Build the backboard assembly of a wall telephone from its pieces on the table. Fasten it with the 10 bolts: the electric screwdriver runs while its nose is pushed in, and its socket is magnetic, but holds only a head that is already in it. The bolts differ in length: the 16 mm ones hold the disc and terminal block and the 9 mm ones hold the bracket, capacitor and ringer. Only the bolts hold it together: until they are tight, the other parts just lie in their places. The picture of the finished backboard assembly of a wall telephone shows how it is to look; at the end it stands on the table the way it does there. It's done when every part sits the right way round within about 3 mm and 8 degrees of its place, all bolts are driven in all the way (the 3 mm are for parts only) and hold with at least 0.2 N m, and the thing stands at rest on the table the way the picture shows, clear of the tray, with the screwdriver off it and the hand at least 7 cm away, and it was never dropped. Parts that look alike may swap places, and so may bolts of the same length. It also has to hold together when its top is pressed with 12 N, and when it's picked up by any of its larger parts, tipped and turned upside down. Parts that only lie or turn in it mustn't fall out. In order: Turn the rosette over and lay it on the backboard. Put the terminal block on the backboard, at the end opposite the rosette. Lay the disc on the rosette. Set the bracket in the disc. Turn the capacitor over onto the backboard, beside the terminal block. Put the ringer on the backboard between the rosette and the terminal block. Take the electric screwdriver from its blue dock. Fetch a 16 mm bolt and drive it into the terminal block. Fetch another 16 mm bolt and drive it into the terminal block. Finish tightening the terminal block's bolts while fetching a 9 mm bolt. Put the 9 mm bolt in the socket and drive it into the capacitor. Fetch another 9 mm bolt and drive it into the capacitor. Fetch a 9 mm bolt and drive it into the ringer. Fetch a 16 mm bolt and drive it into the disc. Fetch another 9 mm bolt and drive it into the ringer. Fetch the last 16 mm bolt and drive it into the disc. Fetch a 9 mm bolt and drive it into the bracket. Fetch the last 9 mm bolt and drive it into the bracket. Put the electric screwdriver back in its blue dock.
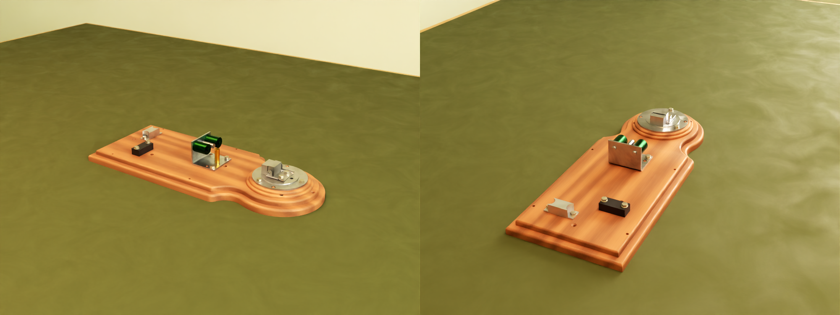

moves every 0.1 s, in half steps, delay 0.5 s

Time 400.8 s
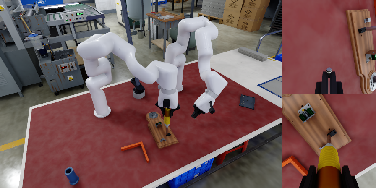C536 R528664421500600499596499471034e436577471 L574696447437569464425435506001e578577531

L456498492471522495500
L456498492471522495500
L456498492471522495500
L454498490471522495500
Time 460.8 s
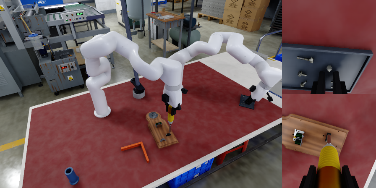C536 R533661423501600500556499417034e439578472 L688708489472595514458501409010e612607511

R500504500
R500504500 L500502500500500500490
hold
hold
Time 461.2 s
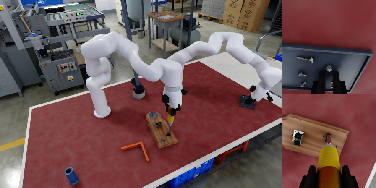C536 R533662423501600500556499417034e440579471 L688708488472595514458501409010e613607511

hold
hold
hold
hold
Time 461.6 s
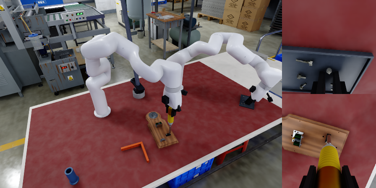C536 R533663423501600500556499417034e440579471 L688709488472595514458501409010e613607511

hold
L502500501
L500490500
L500478500
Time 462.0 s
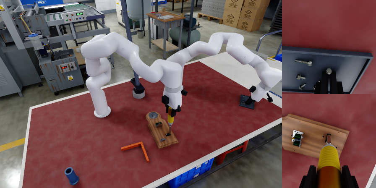C536 R533663423501600500556499417034e440579471 L688709488472595514458501409002e613607511

L501472498
L500480500
L500490500
hold
